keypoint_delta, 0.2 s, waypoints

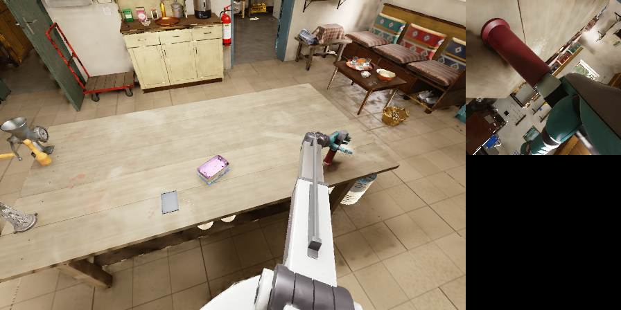R 595 763 766, 93 11 -36, 32 26 91, 93, tips 15 -9 122, 21 103 119, 4 105 123, -12 105 120, -28 100 99. Base. Camera 905, 0 73 68, 100 0 0

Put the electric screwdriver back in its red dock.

R496500500501501501501501502t500499500i500500500m500500500r500501500l500501499 B500500500
